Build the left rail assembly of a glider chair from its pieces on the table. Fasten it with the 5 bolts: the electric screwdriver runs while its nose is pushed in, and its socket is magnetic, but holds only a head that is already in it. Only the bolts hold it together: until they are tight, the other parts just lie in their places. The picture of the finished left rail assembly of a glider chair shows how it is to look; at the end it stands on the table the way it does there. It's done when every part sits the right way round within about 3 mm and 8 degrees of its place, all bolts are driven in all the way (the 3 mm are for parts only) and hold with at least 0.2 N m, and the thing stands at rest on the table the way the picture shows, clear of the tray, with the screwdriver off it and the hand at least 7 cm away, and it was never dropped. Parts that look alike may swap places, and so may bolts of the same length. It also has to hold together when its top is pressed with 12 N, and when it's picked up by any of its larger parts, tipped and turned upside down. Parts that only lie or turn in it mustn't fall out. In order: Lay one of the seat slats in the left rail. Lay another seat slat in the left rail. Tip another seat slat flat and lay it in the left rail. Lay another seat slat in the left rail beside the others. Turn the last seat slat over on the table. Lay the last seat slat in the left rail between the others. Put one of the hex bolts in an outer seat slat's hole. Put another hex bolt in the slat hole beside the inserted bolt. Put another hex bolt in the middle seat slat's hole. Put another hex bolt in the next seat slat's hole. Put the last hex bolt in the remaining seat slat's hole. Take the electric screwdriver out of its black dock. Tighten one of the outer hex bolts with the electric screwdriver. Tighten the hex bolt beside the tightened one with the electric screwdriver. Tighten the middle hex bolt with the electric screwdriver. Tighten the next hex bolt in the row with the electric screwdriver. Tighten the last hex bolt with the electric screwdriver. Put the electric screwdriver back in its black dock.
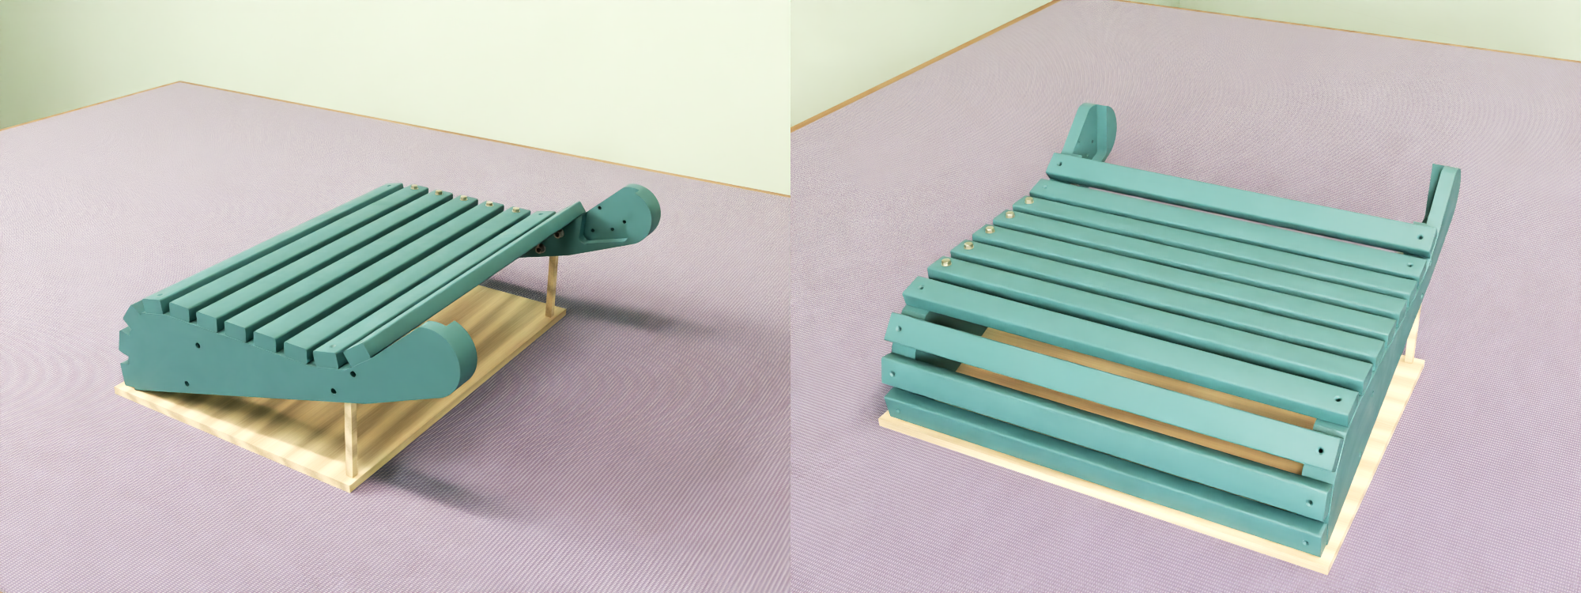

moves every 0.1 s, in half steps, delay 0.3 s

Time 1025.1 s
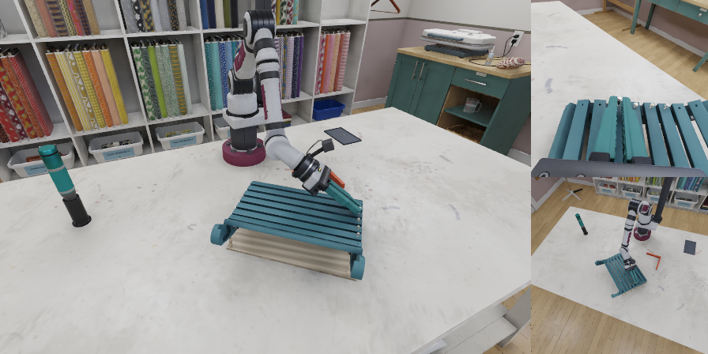C534 R558615382580553470466498406006

hold
hold
hold
hold
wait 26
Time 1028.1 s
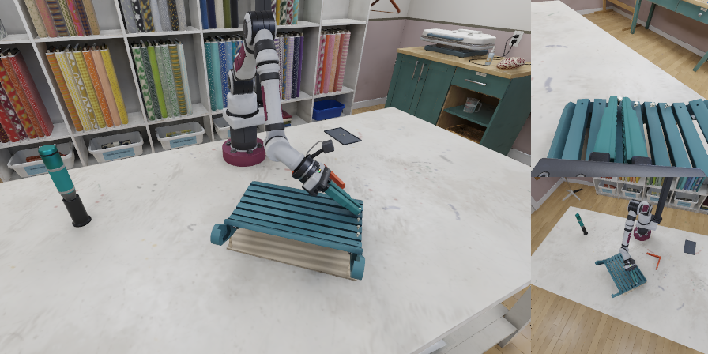C534 R558615382580553470466498406006

hold
R501502502
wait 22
R500500500500500500515
R500500500500500500505
hold
hold
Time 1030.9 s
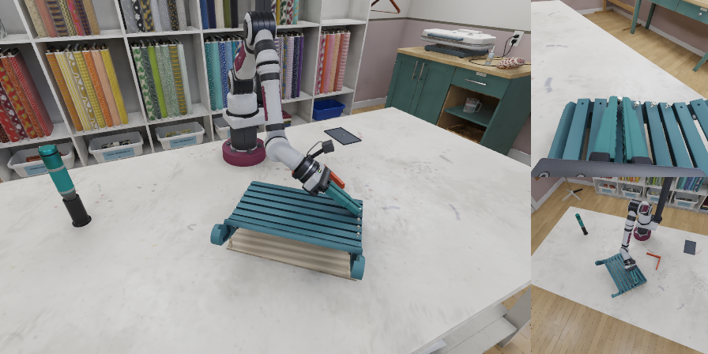C534 R558616382580553470466498406006

hold
hold
hold
hold
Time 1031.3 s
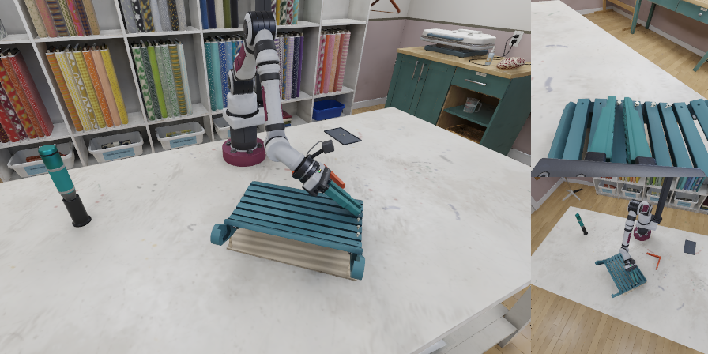C534 R558616382580553470466498406011

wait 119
R500498500
R498488501
R498478505500498500504
R522472520505492497500
R551468536511484492500
R576472552517478489500
R588480562518474488500
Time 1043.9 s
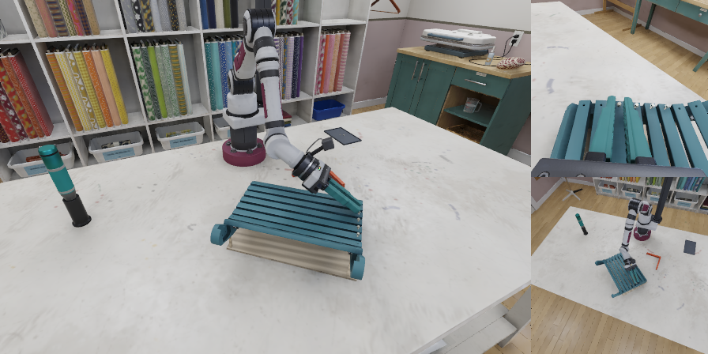C534 R557613382580553471467498406011

R588486570520472491500
R584488575521472493500
R581492581524472494500
R576496586525472496500
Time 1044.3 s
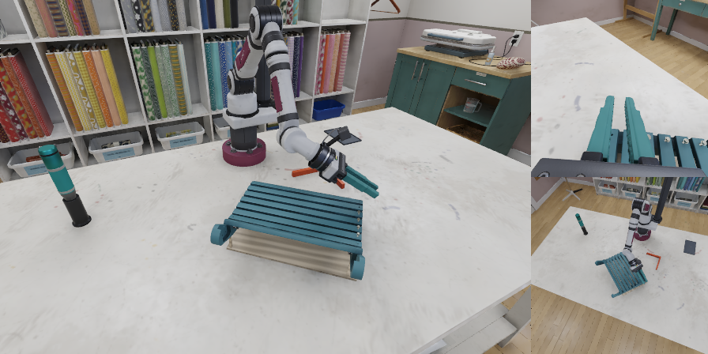C534 R572608393586550488481510402015

R570498592525472500500
R565496594525472505500
R558498598524472507500
R549500603525470509500
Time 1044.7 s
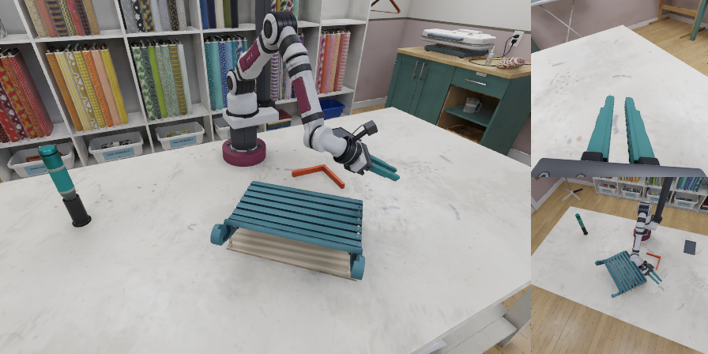C534 R590606410587547514501527404015

R542502607525470512500
R537506610525470516500
R531508611523470522500
R523508610521472525500
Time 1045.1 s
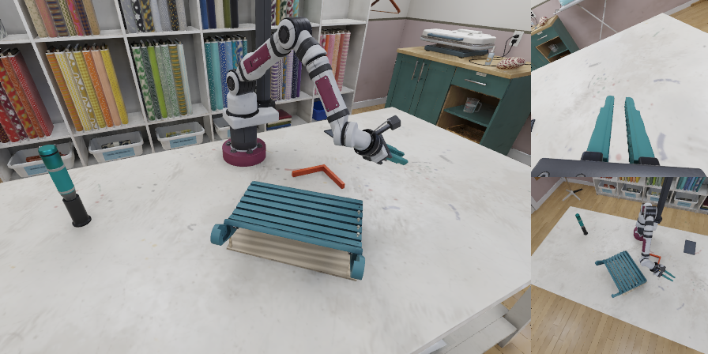C534 R602606431579546540518544412015

R514510610517472527500
R508514612516472530500
R501518611515472535500
R494520610510472540500
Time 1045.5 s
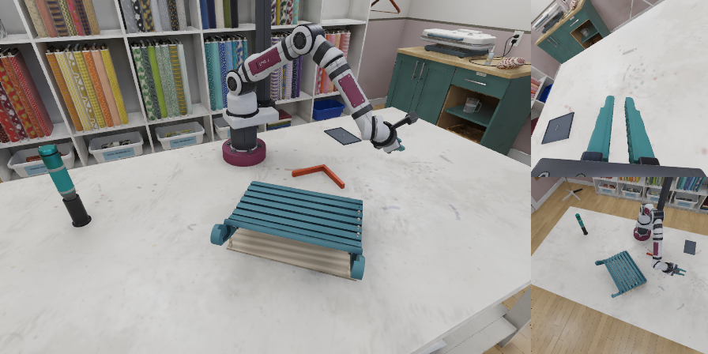C534 R609607455561549562527561425015

R486522608505474543500
R481524608500476546500
R474524603493478547500
R471526598488480550500
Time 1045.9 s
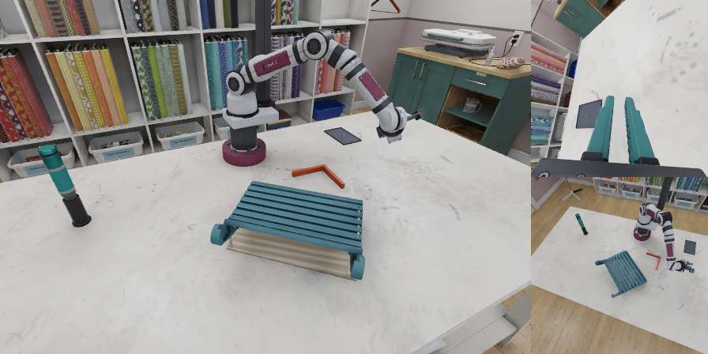C534 R609611479533555577523574437015

R468526592481482549500
R466524589476486547500
R466522580469490544500
R467524570464494542500
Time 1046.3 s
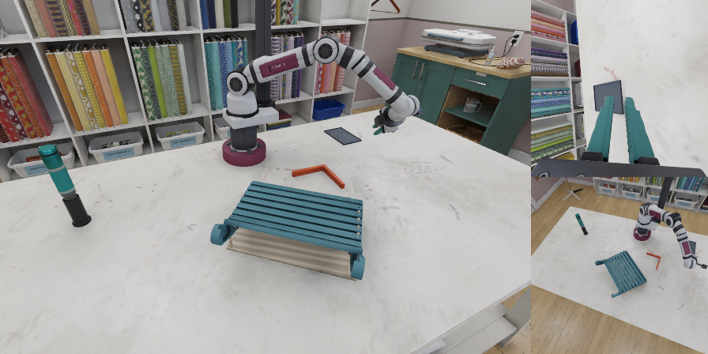C534 R603616501499564577506577436015

R469522565458496536500
R468518563455500531500
R469516560453504526500
R472514558450506520500
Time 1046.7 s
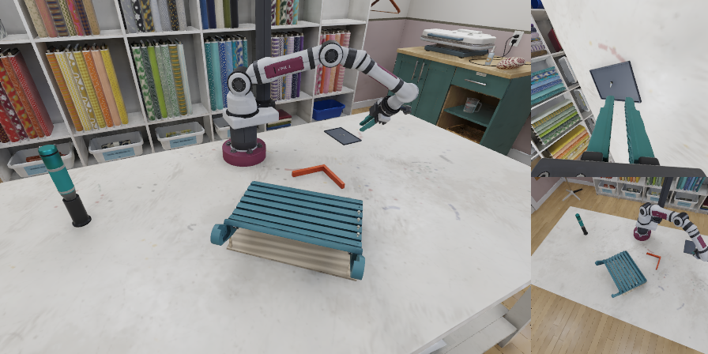C534 R596621518469574560488559420015

R479518554451508515500
R485522547457508509500
R491526530472506504500
R497526515
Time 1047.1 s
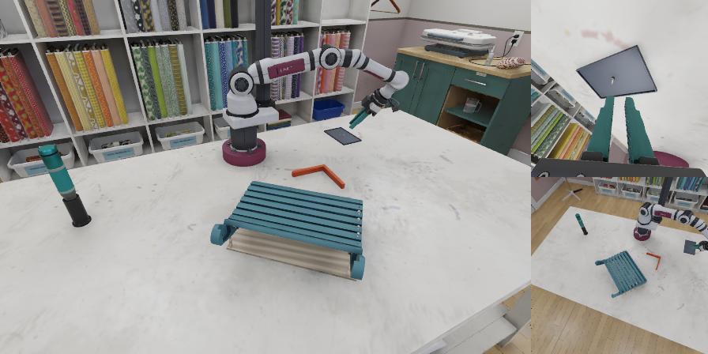C534 R589625531454583532478524406015

R501518506497502499500
hold
R502500499500500500500
hold
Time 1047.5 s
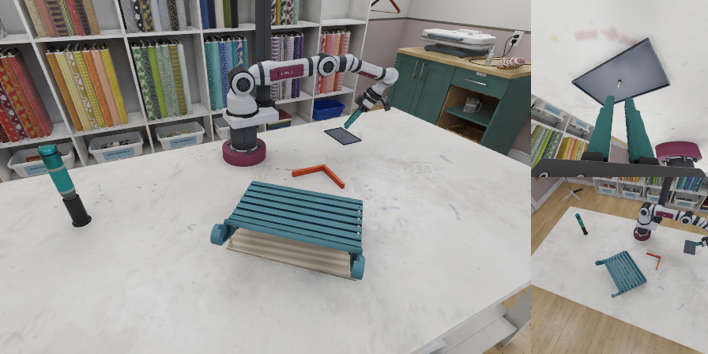C534 R587630538451586515473502404015

hold
hold
hold
hold
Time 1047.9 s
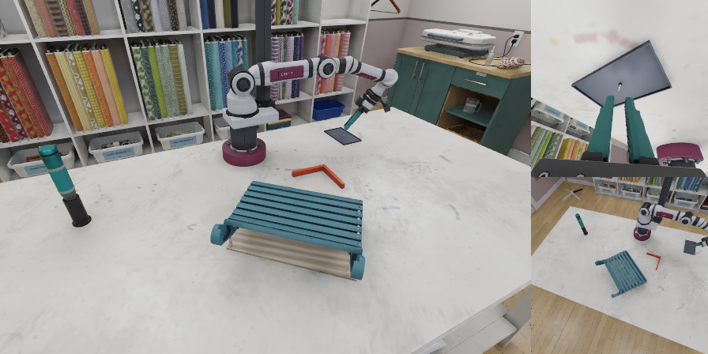C534 R587631538451586515473501404015

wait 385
R500502500
R498510501
R498522501
R496530502
R496534502500502500500
R496530500
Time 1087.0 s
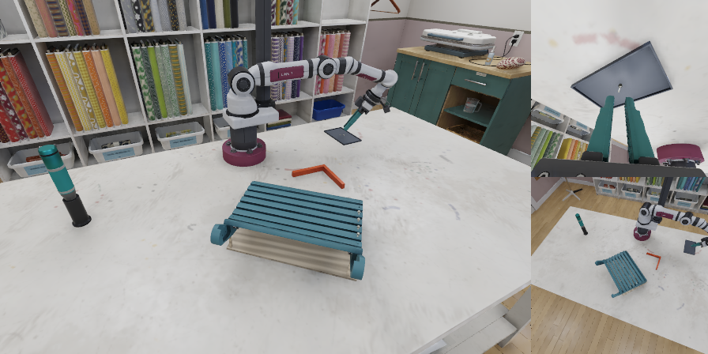C534 R587632538451586515473501404015

R496522500
R496510502
hold
hold
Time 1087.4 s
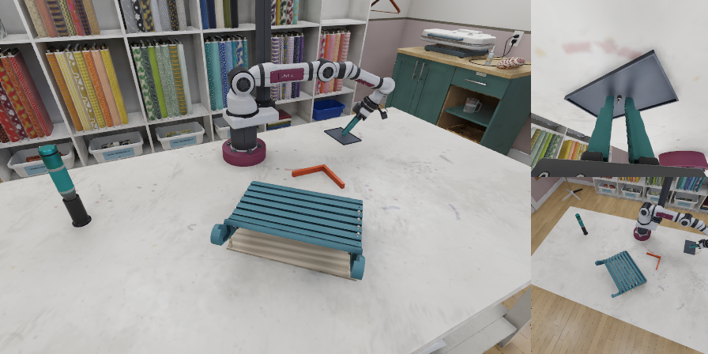C534 R586639538451586515472501404015

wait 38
R500502500500500500485
hold
hold
hold
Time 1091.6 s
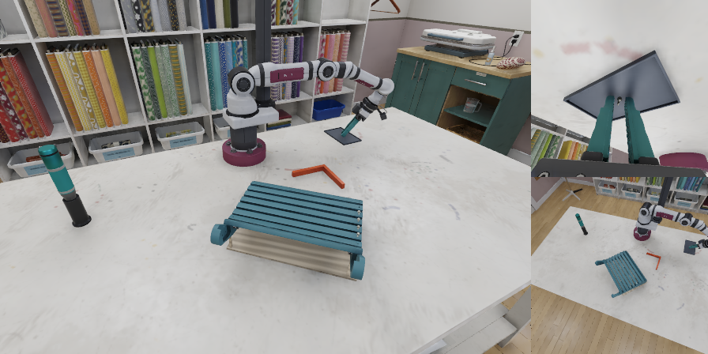C534 R586639539452586515472501404015

hold
hold
hold
hold
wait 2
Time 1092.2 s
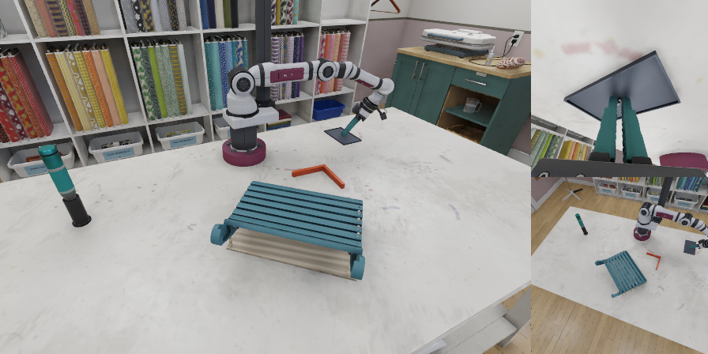C534 R586639539452586516472502404006

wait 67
R500496500
R500484500
R503470494509498500500
R509460479523496497500
R516460462536494492500
R525464450545494487500
R531468444549494480500
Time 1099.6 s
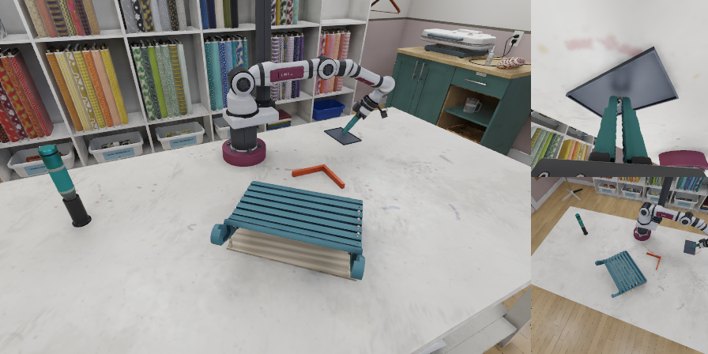C534 R586636538452586517472504404006

R532470442547496474500
R533470439545500469500
R534468432540504465500
R532468426534506459500
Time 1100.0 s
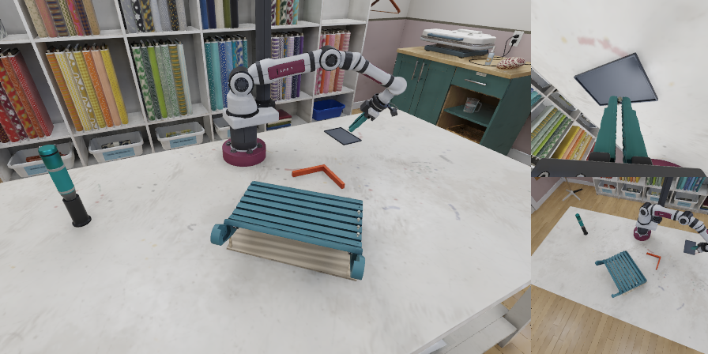C534 R591628529459581542479536409006

R534468420530510454500
R533468414523512454500
R533468409517514452500
R527470408511518453500
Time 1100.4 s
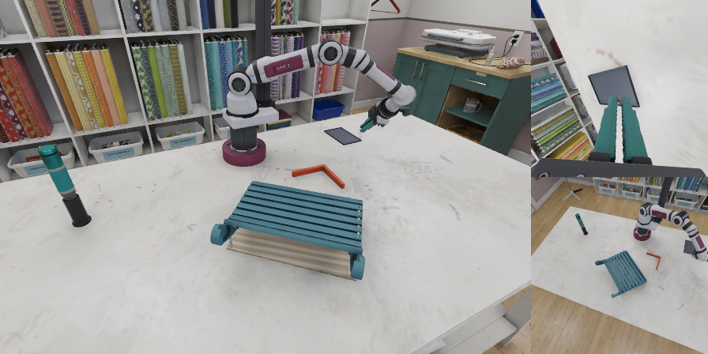C534 R599622514481572566491566425006

R522472402505520454500
R515474398498520458500
R508476398494522460500
R503478396489524463500
